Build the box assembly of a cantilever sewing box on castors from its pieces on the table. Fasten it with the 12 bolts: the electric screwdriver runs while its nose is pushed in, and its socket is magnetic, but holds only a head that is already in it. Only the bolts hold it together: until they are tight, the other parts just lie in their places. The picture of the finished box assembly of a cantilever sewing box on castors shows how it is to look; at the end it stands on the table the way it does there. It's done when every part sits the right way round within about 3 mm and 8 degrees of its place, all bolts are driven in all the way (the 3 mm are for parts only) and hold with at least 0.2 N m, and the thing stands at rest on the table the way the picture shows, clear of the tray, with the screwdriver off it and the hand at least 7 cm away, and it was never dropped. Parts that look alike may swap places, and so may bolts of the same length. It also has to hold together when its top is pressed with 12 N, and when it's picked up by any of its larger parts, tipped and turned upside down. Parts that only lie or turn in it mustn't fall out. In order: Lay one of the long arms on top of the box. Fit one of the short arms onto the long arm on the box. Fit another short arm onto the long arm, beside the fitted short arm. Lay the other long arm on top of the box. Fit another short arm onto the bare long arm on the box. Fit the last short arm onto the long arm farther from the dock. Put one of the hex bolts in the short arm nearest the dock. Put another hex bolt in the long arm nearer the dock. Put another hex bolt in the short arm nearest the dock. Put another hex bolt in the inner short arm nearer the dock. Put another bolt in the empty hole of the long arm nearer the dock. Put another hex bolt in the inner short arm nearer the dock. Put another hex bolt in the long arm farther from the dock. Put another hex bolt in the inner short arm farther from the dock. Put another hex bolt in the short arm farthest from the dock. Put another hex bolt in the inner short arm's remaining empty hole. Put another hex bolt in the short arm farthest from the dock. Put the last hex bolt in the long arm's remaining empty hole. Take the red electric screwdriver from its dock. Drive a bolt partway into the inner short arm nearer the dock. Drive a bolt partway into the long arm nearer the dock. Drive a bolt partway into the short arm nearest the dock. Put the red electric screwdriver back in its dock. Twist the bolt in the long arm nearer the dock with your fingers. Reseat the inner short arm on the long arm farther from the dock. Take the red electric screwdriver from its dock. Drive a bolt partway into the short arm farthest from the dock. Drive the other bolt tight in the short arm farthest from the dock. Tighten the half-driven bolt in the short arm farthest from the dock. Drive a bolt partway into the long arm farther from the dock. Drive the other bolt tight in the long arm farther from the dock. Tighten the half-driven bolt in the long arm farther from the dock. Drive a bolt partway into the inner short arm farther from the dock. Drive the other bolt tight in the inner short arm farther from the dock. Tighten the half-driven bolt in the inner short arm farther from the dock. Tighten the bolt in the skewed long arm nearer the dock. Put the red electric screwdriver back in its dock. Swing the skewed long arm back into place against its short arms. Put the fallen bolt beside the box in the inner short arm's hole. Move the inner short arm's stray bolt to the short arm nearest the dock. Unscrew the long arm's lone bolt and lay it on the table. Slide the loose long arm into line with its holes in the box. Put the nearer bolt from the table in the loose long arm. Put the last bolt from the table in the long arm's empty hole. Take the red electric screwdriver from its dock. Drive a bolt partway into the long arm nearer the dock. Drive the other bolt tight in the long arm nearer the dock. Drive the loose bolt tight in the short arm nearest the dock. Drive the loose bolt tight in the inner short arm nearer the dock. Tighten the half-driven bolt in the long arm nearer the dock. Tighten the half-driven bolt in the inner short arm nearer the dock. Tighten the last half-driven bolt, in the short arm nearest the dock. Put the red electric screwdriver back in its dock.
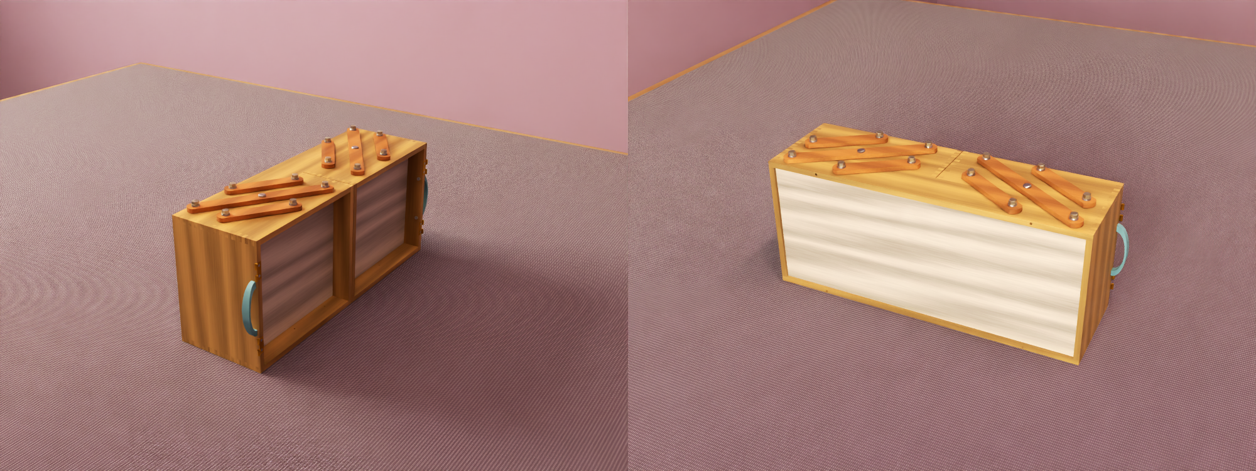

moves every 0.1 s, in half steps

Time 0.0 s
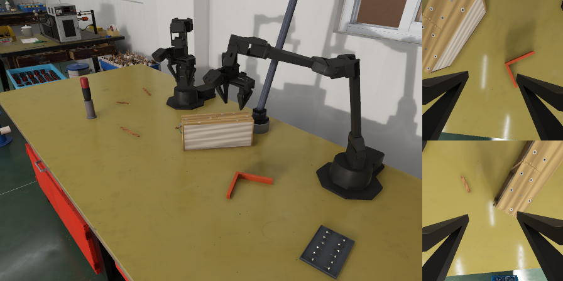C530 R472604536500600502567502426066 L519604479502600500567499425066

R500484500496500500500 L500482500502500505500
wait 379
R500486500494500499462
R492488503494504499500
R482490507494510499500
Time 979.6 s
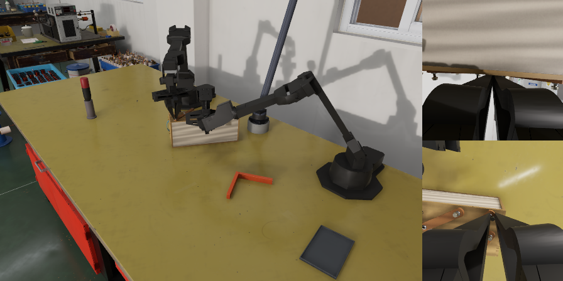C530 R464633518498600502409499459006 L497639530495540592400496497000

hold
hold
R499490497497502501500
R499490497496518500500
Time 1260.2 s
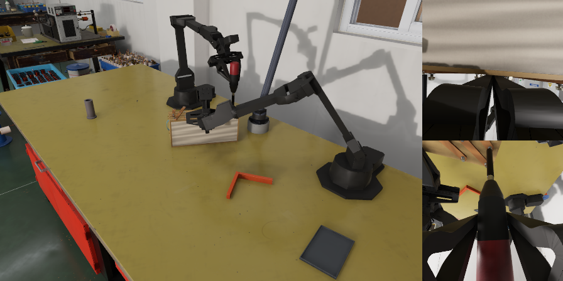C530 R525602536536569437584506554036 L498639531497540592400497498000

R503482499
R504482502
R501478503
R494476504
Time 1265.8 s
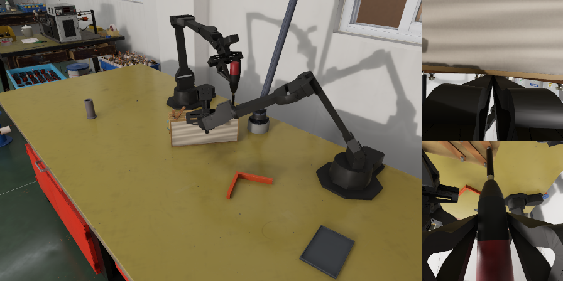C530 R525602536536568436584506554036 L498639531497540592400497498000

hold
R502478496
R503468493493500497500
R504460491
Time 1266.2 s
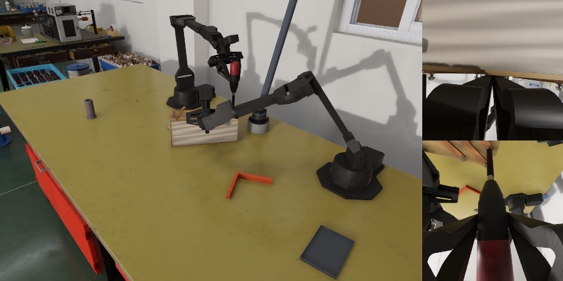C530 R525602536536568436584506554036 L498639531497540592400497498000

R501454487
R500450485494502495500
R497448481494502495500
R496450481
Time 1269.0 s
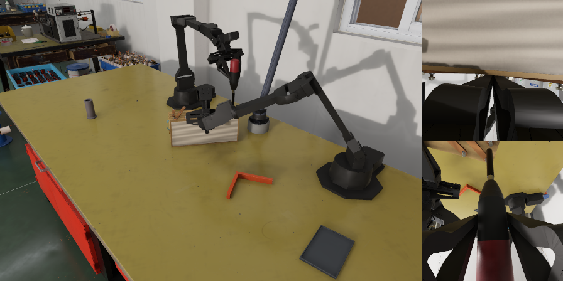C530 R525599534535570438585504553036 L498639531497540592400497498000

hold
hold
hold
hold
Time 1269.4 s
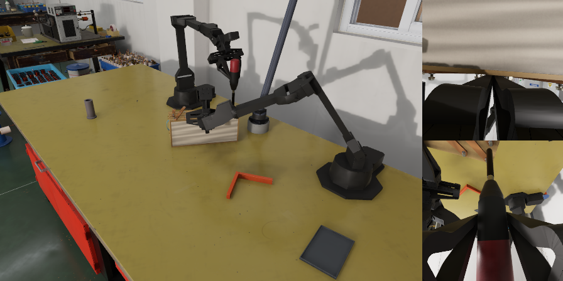C530 R525599534535570438585504553036 L498639531497540592400497498000

hold
hold
hold
hold
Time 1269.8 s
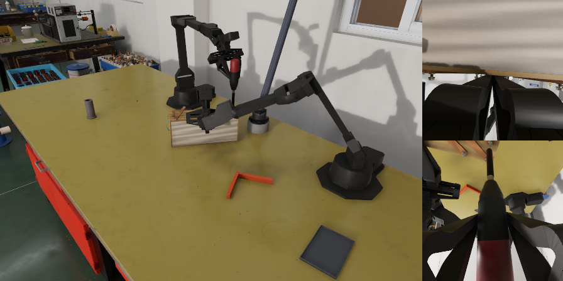C530 R525599534535570438585504553036 L498639531497540592400497498000

hold
hold
hold
hold
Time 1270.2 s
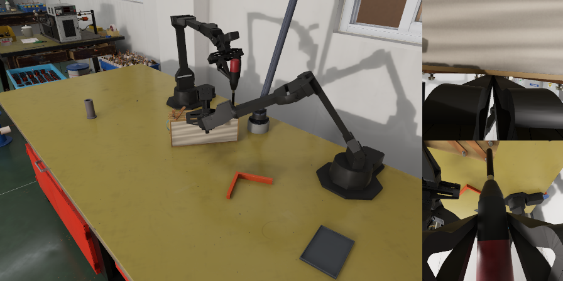C530 R525599534535570438585504553036 L498639531497540592400497498000

hold
hold
hold
hold
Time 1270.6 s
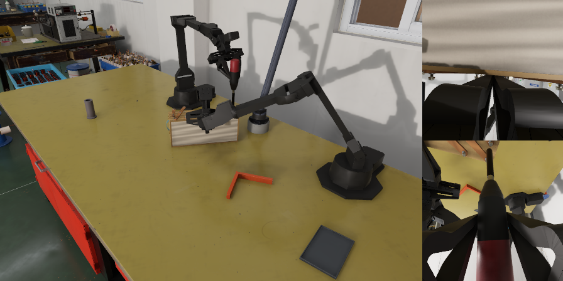C530 R525599534535570438585504553036 L498639531497540592400497498000

hold
hold
hold
hold
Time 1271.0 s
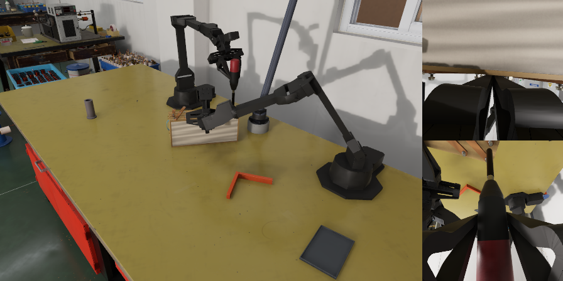C530 R525599534535570438585504553036 L498639531497540592400497498000

hold
hold
hold
hold
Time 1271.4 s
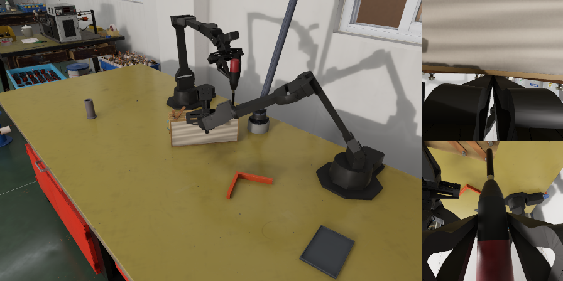C530 R525599534535570438585504553036 L498639531497540592400497498000

hold
hold
hold
hold
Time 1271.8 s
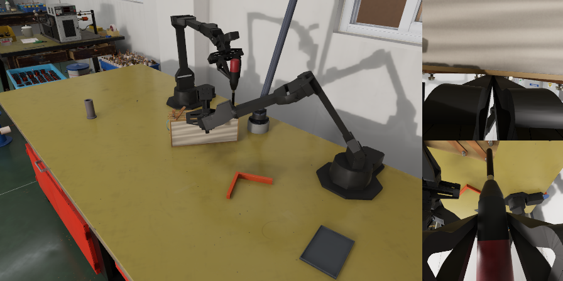C530 R525599534535570438585504553036 L498639531497540592400497498000

hold
R501466494
R501464503
R503464512490500493500
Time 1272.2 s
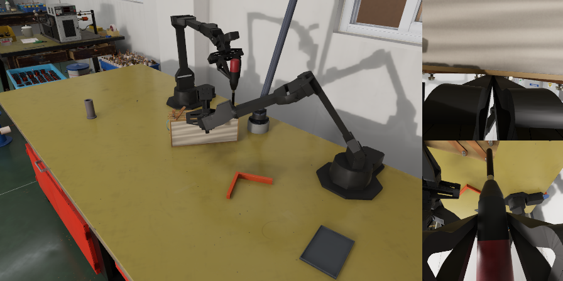C530 R524599534535570438585505553036 L498639531497540592400497498000

R504466515
R506468516490498493500
R506468511
R506470507
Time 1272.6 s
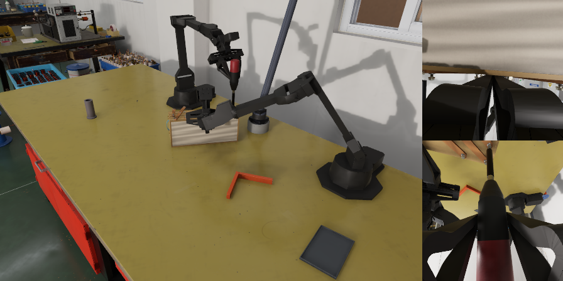C530 R525600535535570438585504553036 L498639531497540592400497498000

R504470506
R504470506
R504470506
R505470504
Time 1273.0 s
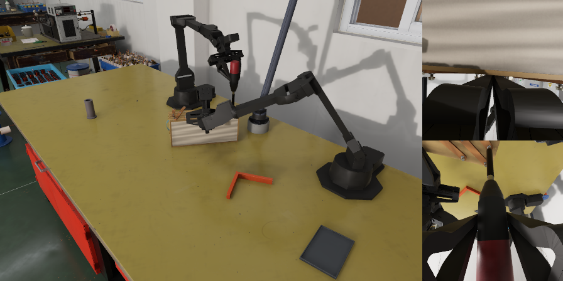C530 R525601536535570438585505553036 L498639531497540592400497498000

hold
R505466504
R505468504
hold
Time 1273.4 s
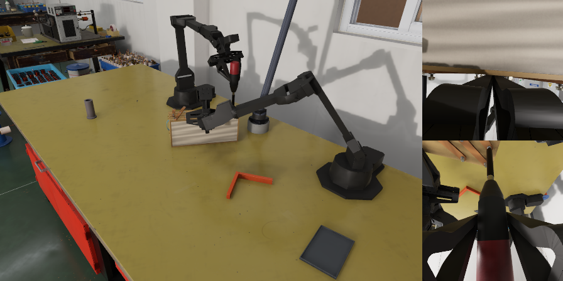C530 R525602536535570438585505553036 L498639531497540592400497498000

hold
hold
hold
hold
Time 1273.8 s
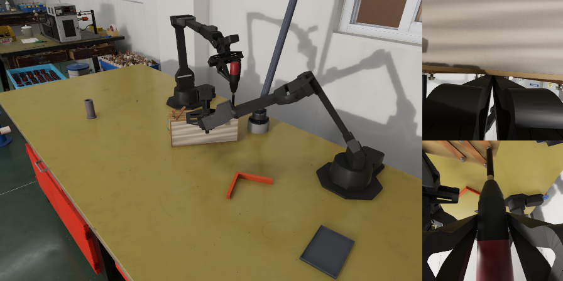C530 R525602536535570438585505553036 L498639531497540592400497498000

hold
hold
hold
hold
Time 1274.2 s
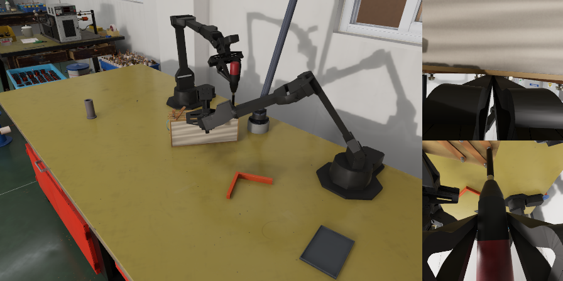C530 R525602536535570438585505553036 L498639531497540592400497498000

R502468501492500494500
R499472493494502495500
R498474490
R497474488
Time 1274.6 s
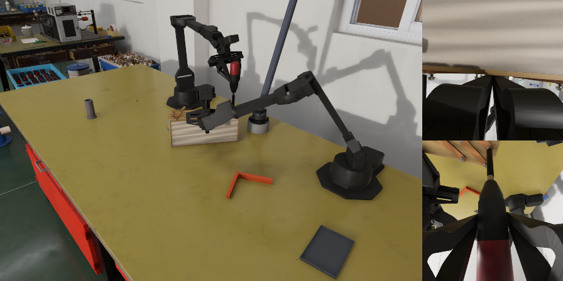C530 R525602536536570438585504553036 L498639531497540592400497498000

R495474487493502497500
hold
R497470488
hold
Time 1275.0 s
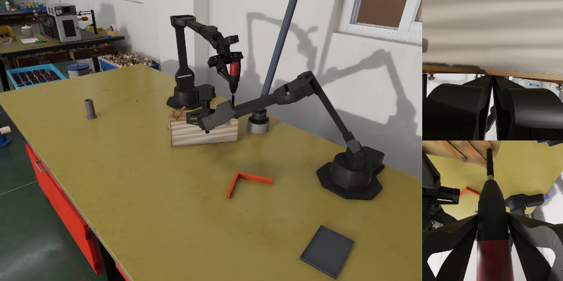C530 R524602535535570438585504553036 L498639531497540592400497498000

R500472491
R502476495493500497500
R502476495495500498500
R497476492
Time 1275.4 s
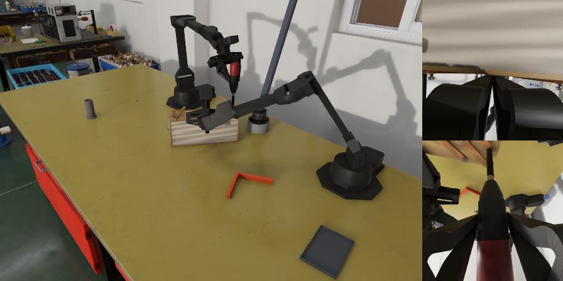C530 R524602535535570438585504553036 L498639531497540592400497498000

R497476492495502498500
R495476491
R499476493
R502476496495500498500
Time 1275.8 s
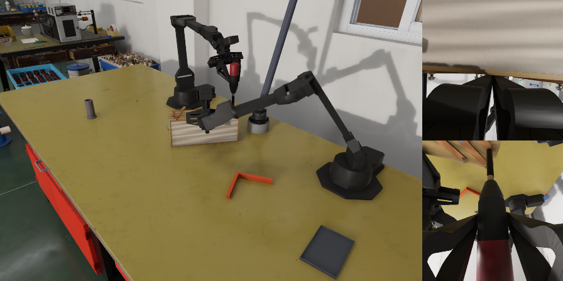C530 R524603535535570438585504553036 L498639531497540592400497498000

R505476498495498498500
R507476499
hold
hold
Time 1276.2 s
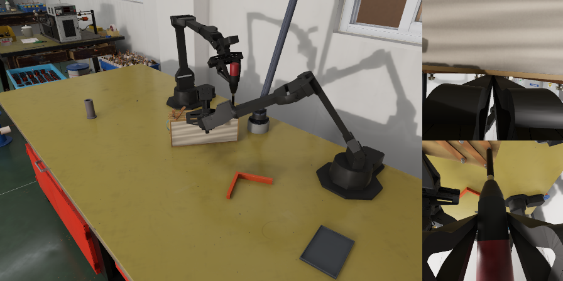C530 R524603535535570438585504553036 L498639531497540592400497498000

R503476497
R501476494493500497500
R497476492
hold
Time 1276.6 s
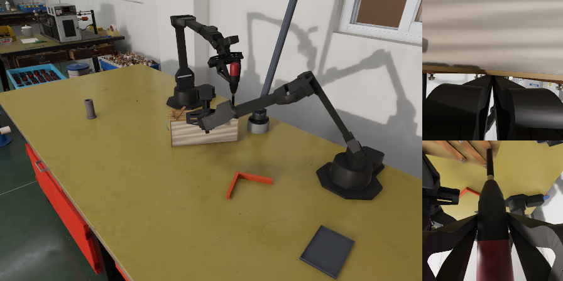C530 R525603535535570438585504553036 L498639531497540592400497498000

hold
hold
hold
hold
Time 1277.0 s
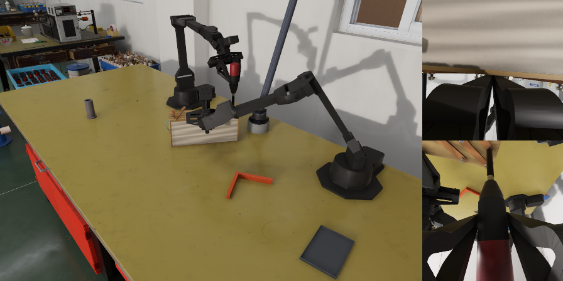C530 R525603535535570438585504553036 L498639531497540592400497498000

hold
hold
hold
hold
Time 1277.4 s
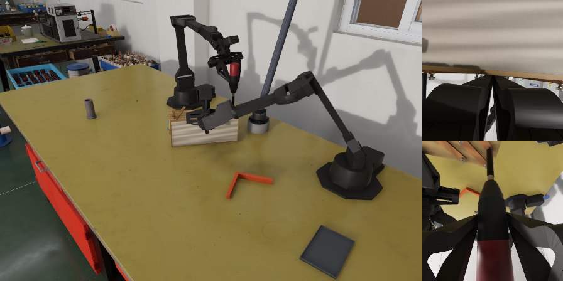C530 R525603535535570438585504553036 L498639531497540592400497498000

hold
hold
hold
hold
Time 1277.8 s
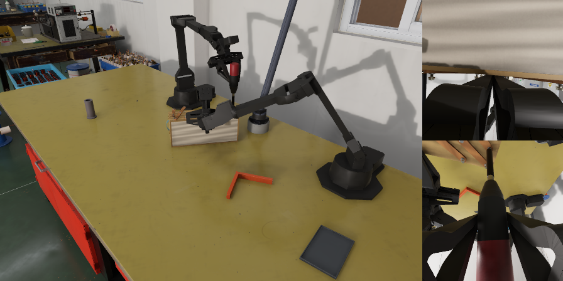C530 R525603535535570438585504553036 L498639531497540592400497498000

hold
hold
hold
hold
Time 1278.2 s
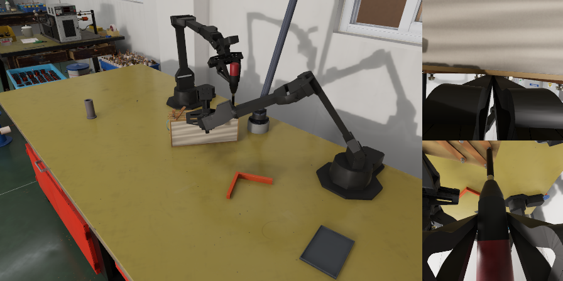C530 R525603535535570438585504553036 L498639531497540592400497498000

hold
hold
hold
hold
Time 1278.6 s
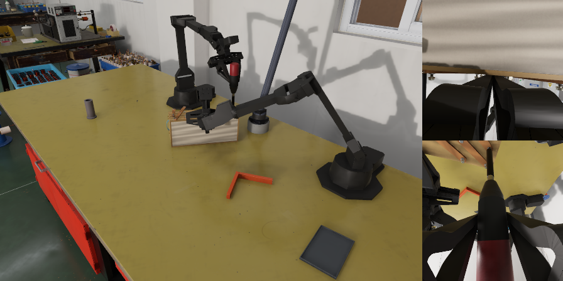C530 R525603535535570438585504553036 L498639531497540592400497498000

hold
hold
hold
hold
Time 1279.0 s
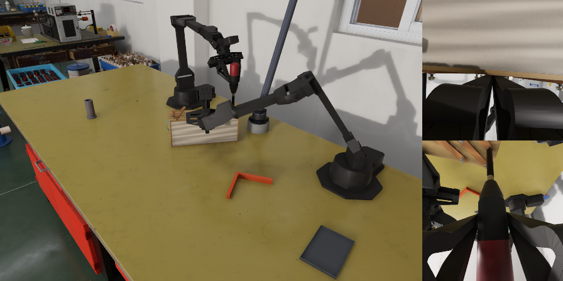C530 R525603535535570438585504553036 L498639531497540592400497498000

hold
hold
hold
hold
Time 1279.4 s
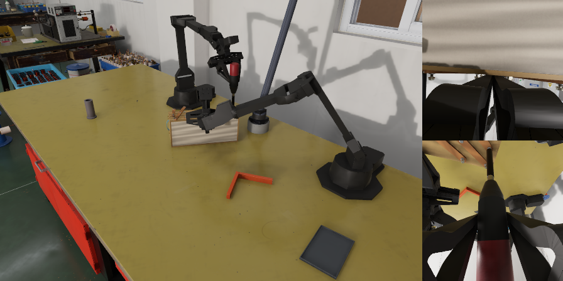C530 R525603535535570438585504553036 L498639531497540592400497498000

hold
hold
hold
hold
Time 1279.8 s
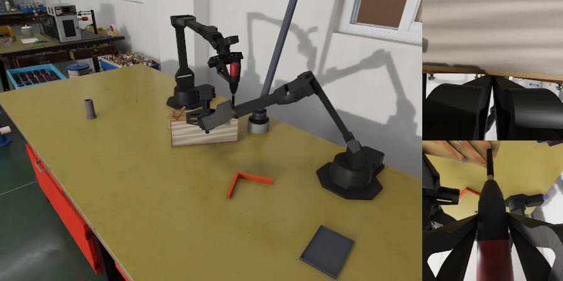C530 R525603535535570438585504553036 L498639531497540592400497498000

hold
hold
R496480494495502498500
R496486494496502498500
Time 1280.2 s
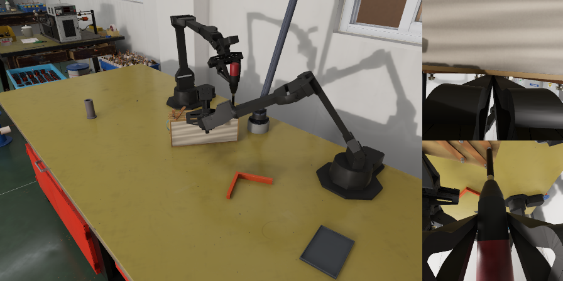C530 R525603535535570438585504553036 L498639531497540592400497498000

R496490494498502499500
R496492494
R498500495500500500500
R500508496504500502500
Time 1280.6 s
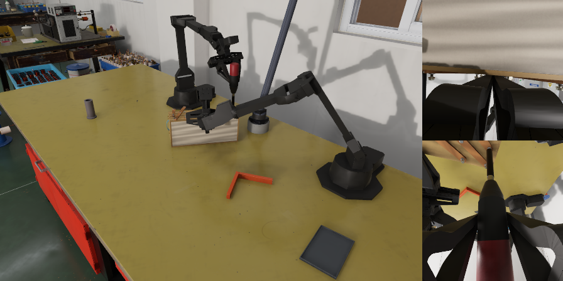C530 R525603535535570438585504553036 L498639531497540592400497498000

R501512498
R501510498504500502500
hold
R500510500504500502500
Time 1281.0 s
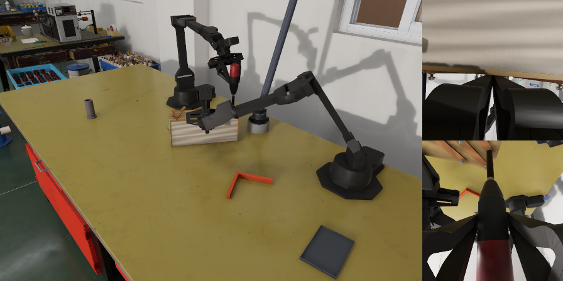C530 R525604535535571439585504553036 L498639531497540592400497498000

R500510500
hold
R498512499
hold
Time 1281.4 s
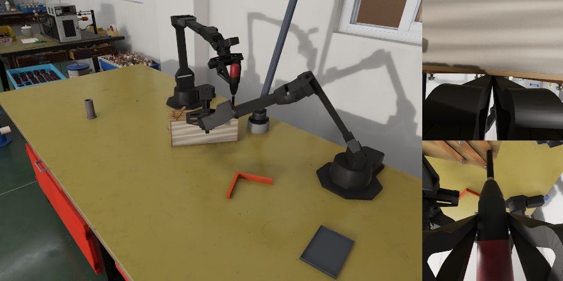C530 R525604535535571439585504553036 L498639531497540592400497498000

hold
hold
hold
hold
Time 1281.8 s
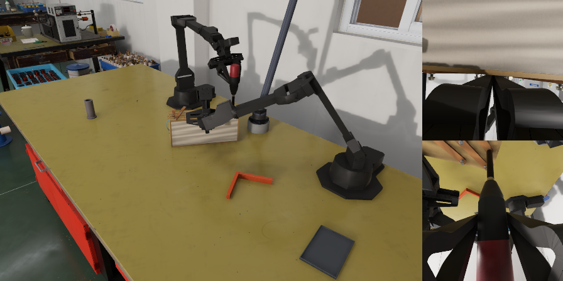C530 R525604535535571439585504553036 L498639531497540592400497498000

hold
hold
hold
R497510501504500502500
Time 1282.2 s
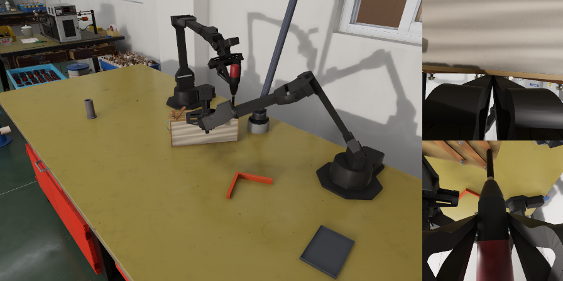C530 R525604535535571439585504553036 L498639531497540592400497498000

hold
hold
hold
R497510501
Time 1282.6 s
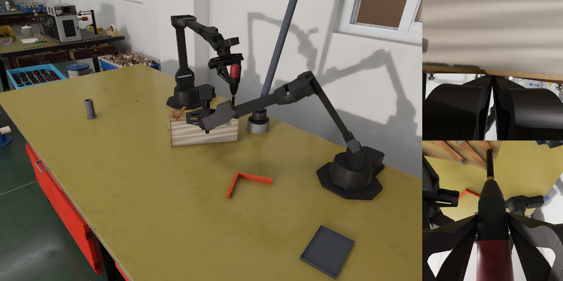C530 R525604535535571439585504553036 L498639531497540592400497498000

hold
hold
R497510501
hold
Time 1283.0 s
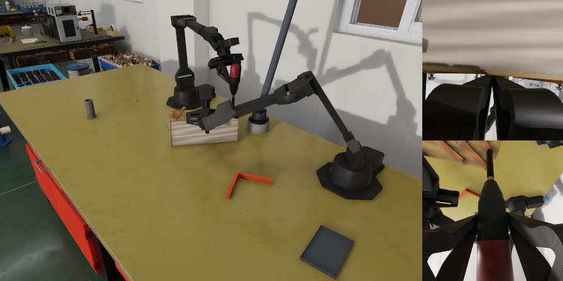C530 R525604535535571439585504553036 L498639531497540592400497498000

R497512501
hold
hold
hold
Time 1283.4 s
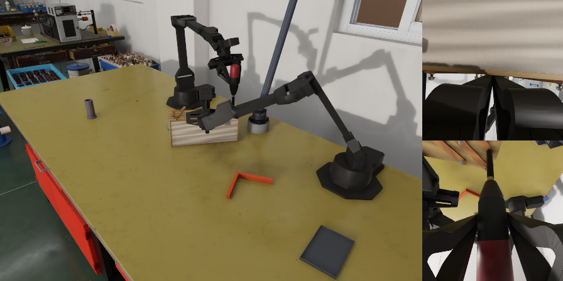C530 R525604535535571439585504553036 L498639531497540592400497498000

hold
hold
R497512501504502502500
hold
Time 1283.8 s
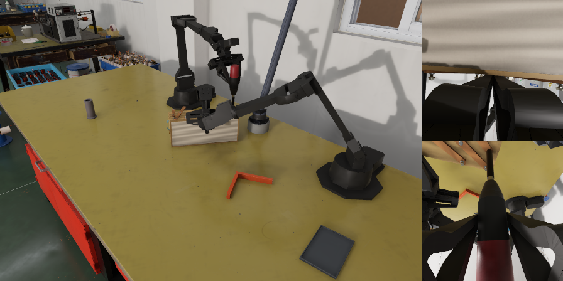C530 R525604535535571439585504553036 L498639531497540592400497498000

hold
hold
hold
R498510499504500502500
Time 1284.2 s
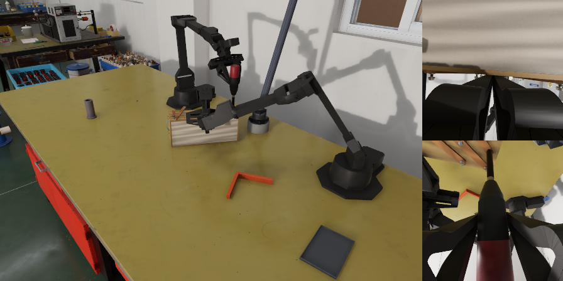C530 R525605535535571439585504553036 L498639531497540592400497498000

hold
hold
hold
hold
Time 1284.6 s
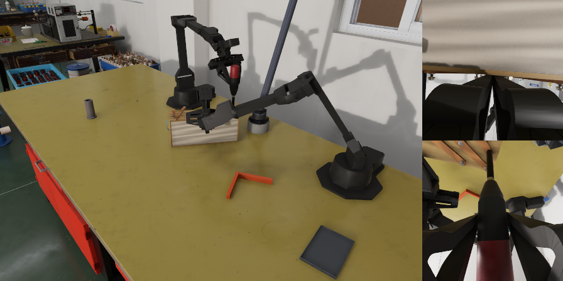C530 R525605535535571439585504553036 L498639531497540592400497498000

hold
hold
hold
hold
